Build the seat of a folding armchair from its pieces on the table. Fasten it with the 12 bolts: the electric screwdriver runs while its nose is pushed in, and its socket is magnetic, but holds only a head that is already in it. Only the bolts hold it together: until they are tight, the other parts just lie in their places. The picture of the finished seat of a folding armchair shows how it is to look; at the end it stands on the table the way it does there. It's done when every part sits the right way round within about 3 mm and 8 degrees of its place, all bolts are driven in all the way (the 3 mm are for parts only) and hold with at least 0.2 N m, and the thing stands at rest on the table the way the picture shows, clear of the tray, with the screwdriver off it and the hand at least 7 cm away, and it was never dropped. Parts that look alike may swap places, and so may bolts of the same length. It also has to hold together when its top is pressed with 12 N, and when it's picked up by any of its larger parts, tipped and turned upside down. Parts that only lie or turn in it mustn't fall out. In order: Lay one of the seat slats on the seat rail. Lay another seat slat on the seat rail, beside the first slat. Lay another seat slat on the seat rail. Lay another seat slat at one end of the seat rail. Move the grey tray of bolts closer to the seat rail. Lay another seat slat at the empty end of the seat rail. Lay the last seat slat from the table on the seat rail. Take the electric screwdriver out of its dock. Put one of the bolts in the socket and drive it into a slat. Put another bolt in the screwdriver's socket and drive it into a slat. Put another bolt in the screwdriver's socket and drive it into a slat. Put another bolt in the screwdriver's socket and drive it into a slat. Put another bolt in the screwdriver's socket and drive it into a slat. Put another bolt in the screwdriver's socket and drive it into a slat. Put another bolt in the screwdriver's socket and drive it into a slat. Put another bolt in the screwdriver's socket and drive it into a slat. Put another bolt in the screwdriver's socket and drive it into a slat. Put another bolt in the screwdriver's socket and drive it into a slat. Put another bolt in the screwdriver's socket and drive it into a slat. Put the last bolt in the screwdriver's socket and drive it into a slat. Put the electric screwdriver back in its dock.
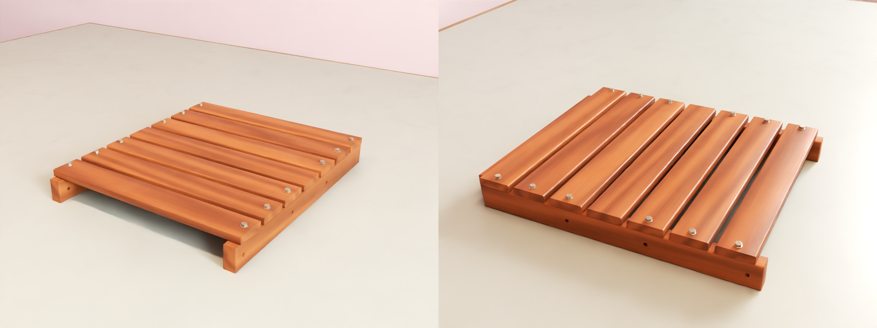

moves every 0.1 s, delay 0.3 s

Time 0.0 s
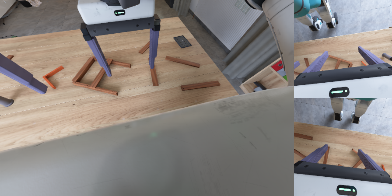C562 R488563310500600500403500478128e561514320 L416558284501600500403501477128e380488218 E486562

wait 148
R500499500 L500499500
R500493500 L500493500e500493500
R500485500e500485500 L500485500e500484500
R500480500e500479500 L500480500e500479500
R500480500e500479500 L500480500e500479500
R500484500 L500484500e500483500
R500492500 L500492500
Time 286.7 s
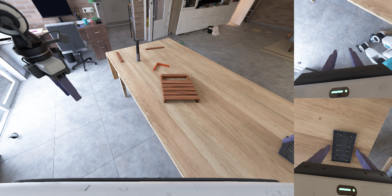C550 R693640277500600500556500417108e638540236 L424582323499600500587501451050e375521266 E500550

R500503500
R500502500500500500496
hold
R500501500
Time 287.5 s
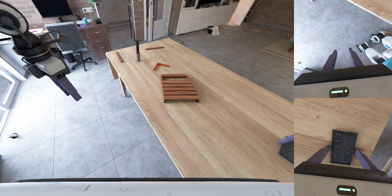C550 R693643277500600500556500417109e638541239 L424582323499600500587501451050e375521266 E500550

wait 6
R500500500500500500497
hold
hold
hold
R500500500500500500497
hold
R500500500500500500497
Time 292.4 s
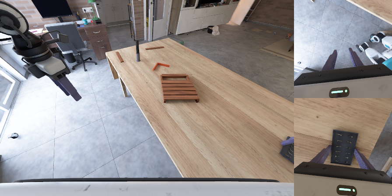C550 R692642276500600500556500417096e638540235 L423582323499600500587501451050e374521266 E500550

R464493508501490500500
R460495509500490501500
R458496509500490501500
R459496508500490501500
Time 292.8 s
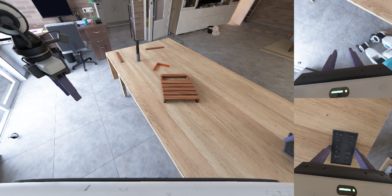C550 R687633278500600500560500420096e639539225 L423582323499600500587501451050e374521266 E500550

R460496507500490501500
R460496507501490501500
R460497507500490501500
R460497508500489501500
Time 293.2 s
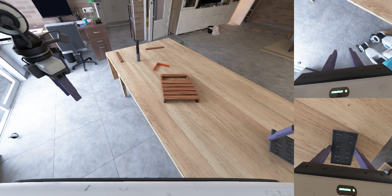C550 R668632282501600500573500432096e638539218 L423582323499600500587501451050e374521266 E500550

R460497510500489500500
R460497509500490500500
R460497508500490501500
R460497507500490501500
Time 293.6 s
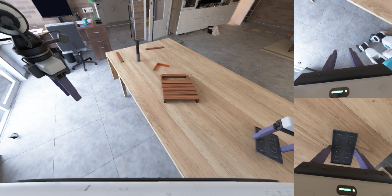C550 R653632285500600500582500443096e638539217 L423582323499600500587501451050e374521266 E500550

R459497508500490500500
R459497510500490500500
R459498510500489501500
R460498509500489501500
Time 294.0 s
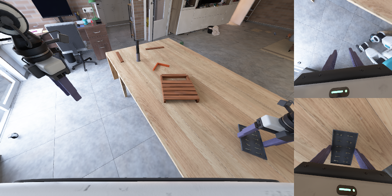C550 R633632290500600500591500459096e638538220 L423582323499600500587501451050e374521266 E500550

R460497509500490501500
R460495508500490500500
R460495508500490500500
R461497508501490501500e496499529
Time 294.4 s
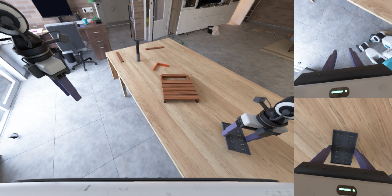C550 R617632294500600500596500472096e639539229 L423582323499600500587501451050e374521266 E500550

R465501507501491501500
R470507505500492500500
R481514502499495500500
R492518501500498501500
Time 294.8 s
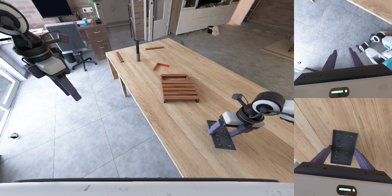C550 R599632298500600500599500488096e638539241 L423582323499600500587501451050e374521266 E500550

R498516500
R500509500
R500504501
R500502501
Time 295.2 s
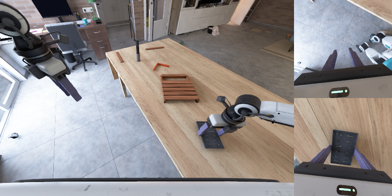C550 R589639300500600500600500498096e635541250 L423583323499600500587501451050e375521266 E500550

R500501500
hold
R500498499500500500500
hold
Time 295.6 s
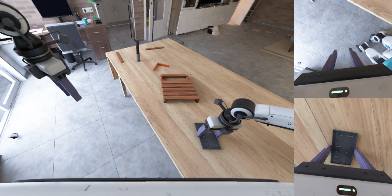C550 R589644301499600501600501498096e635543252 L423583323499600500587501451050e374521266 E500550

hold
hold
hold
R500501499500500500514
R500501499500500500512
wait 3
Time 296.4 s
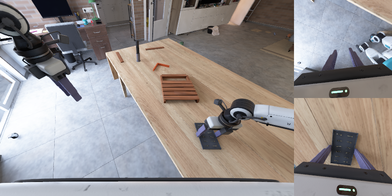C550 R589644301500600501600500498096e635543252 L423583323499600500587501451050e375521266 E500550

hold
R500498500
R500493499
R500485498
R500477497
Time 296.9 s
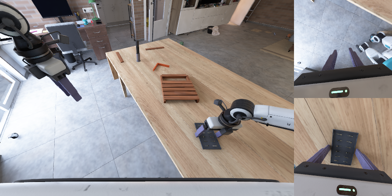C550 R589644301500600500600500498108e635543252 L424583323499600500587501451050e375521266 E500550

R500472497
R500476497
R500484499
R500493499
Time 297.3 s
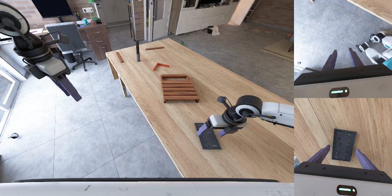C550 R589638300500600501600500498108e636541249 L424583323499600500587501451050e375521266 E500550

hold
hold
hold
hold
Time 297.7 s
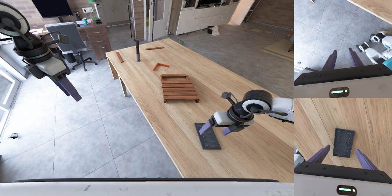C550 R589630299500600501600500498108e637540246 L424583323499600500587501451050e375521266 E500550

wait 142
R500499500
R500494501
R500488502
R498479505
R496471511e498491507
R494465516 Le500501500
R494463519e495490516
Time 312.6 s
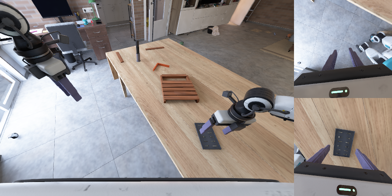C550 R589627299500600501600500498108e637539246 L424583323499600500587501451050e375521266 E500550

R494462520 Le500503500
R494461521e493486518
R495462519
R495461519
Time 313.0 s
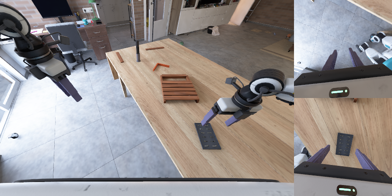C550 R586613306500600501600500498108e636537250 L423584323499600500587500451050e374521266 E500550

R494465516
R494467515
R495474513e491487513
R497483510
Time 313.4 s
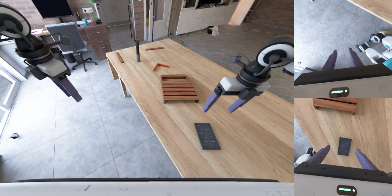C550 R584596315499600501600501498108e633531258 L424584323499600500587501451050e374522266 E500550

R499491505
hold
R500500500
hold
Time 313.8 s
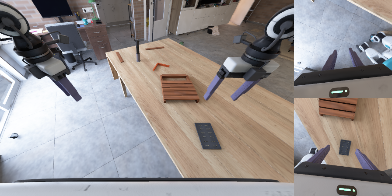C550 R582583320500600500600500498108e629525263 L424583323499600500587501451050e375521266 E500550

hold
R499500501 L499500499 B500500504
R495500503500499500500 L495500496500499500500 B500500515
R488500508500497500500 L488500491500497500500 B500500530
R481500513500495500500 L482500487500495500500 B500500543
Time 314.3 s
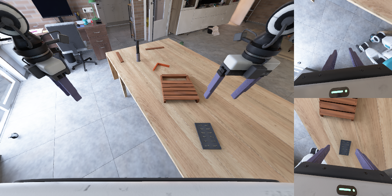C550 R582582321500600501600500498108e629525263 L424583323499600500587501451050e375521266 E500550

R478500514500494500500 L480501484500494500500 B500500554
R479500513500495499500 L482500484500495500500 B500500563
R483500510500496499500 L485500487500496500500 B500500568
R487500508500497500500 L488500490500497500500 B500500570
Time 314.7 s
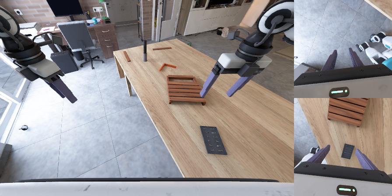C550 R578582323499600500600501501108e625524271 L420582320499600500588501453050e371523259 E500550

R492500505 L493500493500498500500 B500500569
R498500501501499500500 B500500566
R504500498501500500500 L503500502 B500500558
R509500495500502500500 L508500507499502500500 B500500548
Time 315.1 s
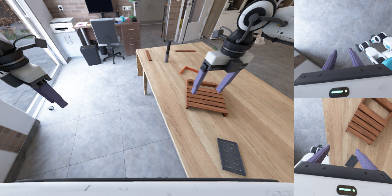C550 R570582329500600499600500509108e621523276 L412583314499600500592501460050e368526253 E500550

R515500492500504500500 L513500511499504500500 B500500536
R519500489500505501500 L517499515500505501500 B500500522
R521500486500505501500 L520499517500505501500
R522500486500505500500 L521500516500505500500
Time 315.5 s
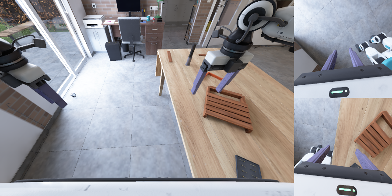C550 R571582329500600500600500508108e621523275 L413583314500600500592500460050e368526254 E500550

R517500489500505500500 L516500512500505500500
R509500493 L508500507
R503500497
L501500501e500497498
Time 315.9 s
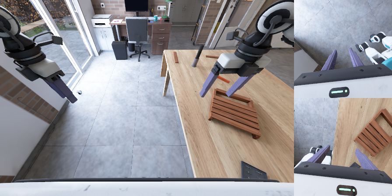C550 R578582324500600500600500502108e627525267 L420583320499600500589501454050e373523264 E500550

Re499497500
hold
hold
hold
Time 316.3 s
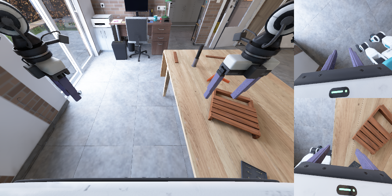C550 R582582321499600500600501498108e629526264 L423582323499600499587501451050e375521266 E500550

R500500500 L500500500
B502500500
B506500500
B510500500
B515500500
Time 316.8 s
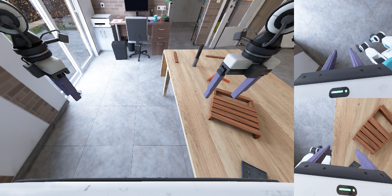C550 R582582321500600500600500498108e629524264 L423582323499600500587501451050e375521266 E500550

B520500500
B524500500
B528500501
B532500501
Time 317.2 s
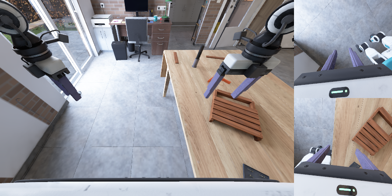C550 R582582321500600500600500498108e629524265 L424582323499600500587501451050e375521267 E500550

B537500500
B541500500
B544500500
B547500501
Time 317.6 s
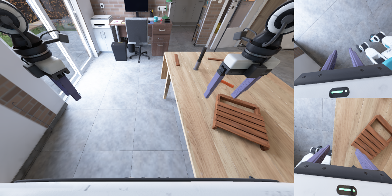C550 R582582321500600500600500498108e629524264 L424582323499600500587501451050e375521266 E500550

B551500501
B555500501
B558500500
B560500500
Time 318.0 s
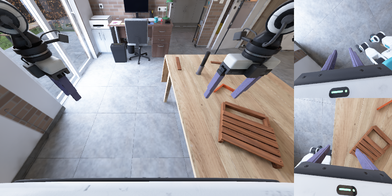C550 R582582321500600500600500498108e629524264 L423582323499600500587501451050e375521266 E500550

B562500501
B565500501
R499500501 B567500501
B569500501
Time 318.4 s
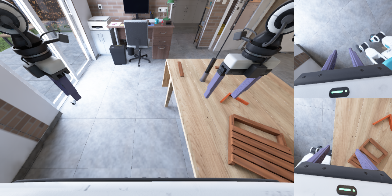C550 R582582321500600500600500498108e629524264 L423582323499600500587501451050e375521266 E500550

R500500500 B570500501
B571500500
B572500500
B573500501
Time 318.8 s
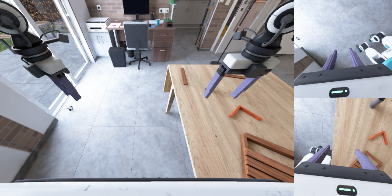C550 R581582321500600500600500498108e629524264 L423582323499600500587501451050e375521266 E500550

L499500500 B573500501
B573500501
B573500501
B572500501
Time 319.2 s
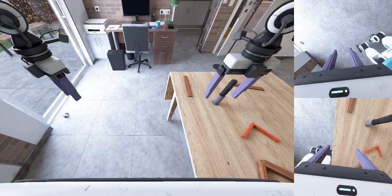C550 R581582321500600500600500498108e629524264 L423582323499600500587501451050e375520266 E500550

B571500500
L501500500 B570500500
B569500501
L500500500 B567500501
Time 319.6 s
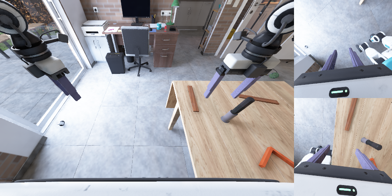C550 R582582321500600500600500498108e629524268 L423582323499600500587501451050e375521270 E500550

L499500499 B565500501
B563500501
B561500501
L501500501 B558500500
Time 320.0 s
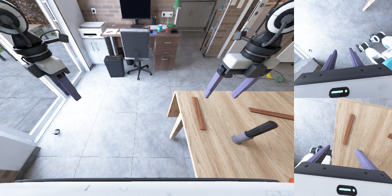C550 R582582321500600500600500498108e629524264 L423582323499600500587501451050e375520266 E500550

B555500500
B552500501
L499500499 B548500501
B544500500
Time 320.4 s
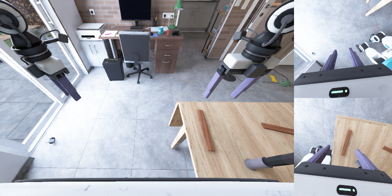C550 R582582321500600500600500498108e629524264 L423582323499600500587501451050e375521266 E500550

L501500499 B541500500
R501500499 B537501500
L500500500 B533500501
B529500501
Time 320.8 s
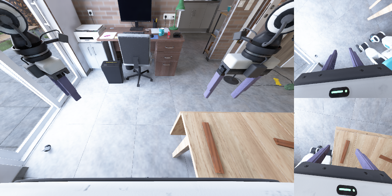C550 R582582321500600500600500498108e629524264 L423582323499600500587501451050e375521266 E500550

B524500500
B520500500
B516500500
B511500500
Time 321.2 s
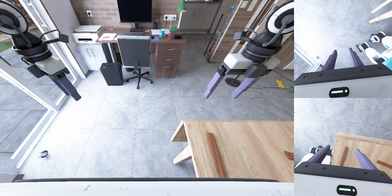C550 R582582321500600500600500498108e629524265 L424582323499600500587501451050e375521268 E500550

B506500500
B502500498
R503499497500501500500 L503499502500501500500 B500500488
R510500492500503500500 L511500508500503500500 B500500472
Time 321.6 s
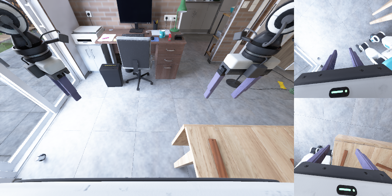C550 R582582321500600500600500498108e629524264 L423582323499600500587501451050e375521266 E500550

R519501486500505500500 L520500513500505500500 B500500456
R523501483500506500500 L524499515500506500500 B500500444
R520500484500505501500 L522499514500505500500 B500500438
R514499487500504500500 L517500510501504500500 B500500436
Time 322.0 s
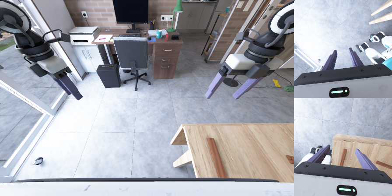C550 R584582319500600500600500496108e630525262 L426582324500600500586500449050e377520268 E500550

R507499493 L509501505 B500500440
R499500500500500500500 L499500500 B500500448
R491500507500498500500 L491500495500498500500 B500500461
R485500513500496500500 L483500490500496500500 B500500477
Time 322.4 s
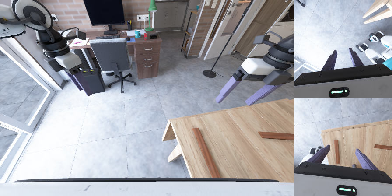C550 R592582312499600500599501488108e634528252 L435582330499600499582500442050e382518276 E500550

R480499517500494500500 L476500486500494500500
R478499517500494499500 L476500485500494500500
R482500513500496499500 L482501488500495500500
R491501507500498500500 L491500493
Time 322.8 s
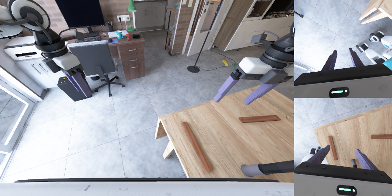C550 R589582315499600501600501491108e633527256 L431582328499600500583501445050e380519274 E500550

R497500503 L497499497
R499500501500499501500
hold
hold
